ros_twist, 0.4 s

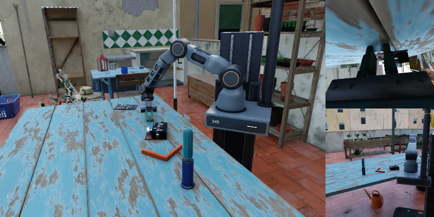R 161 -440 783, 53 37 -76, -57 82 1, 17. Base. Camera 1260 194 1277, -85 -42 -32, -44 90 -3

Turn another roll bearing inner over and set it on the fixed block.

twist: {linear: {x: 0.000, y: 0.000, z: 0.014}, angular: {x: 0.00, y: 0.00, z: 0.00}}
gripper: {position: 0.009}
cmd_vel: {linear: {x: 0.000, y: 0.000}, angular: {z: 0.000}}
